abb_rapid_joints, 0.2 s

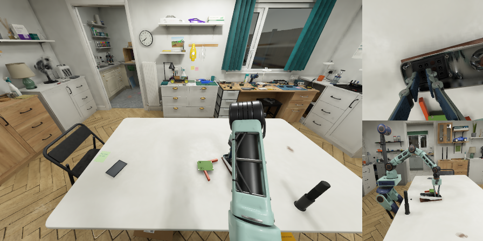R joints 9 53 -19 80 21 50 44, 580 -207 50, 0 1 -100, -98 -20 0, 20. Torso joints 328. Base. Head 1 33. Camera 9 136 725, 84 1 -54, 1 -100 0
MoveAbsJ [8.7,53.4,-19.3,80.3,21.1,49.6,44.3], vmax, fine, tool0;
g_MoveTo 19.7;
Set_torso [328.3];
Set_base [0.0,0.0,0.0];
Set_head [0.9,32.9];

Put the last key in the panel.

MoveAbsJ [7.9,50.4,-20.7,82.1,21.2,51.0,47.0], vmax, fine, tool0;
g_MoveTo 24.7;
Set_head [0.9,32.8];
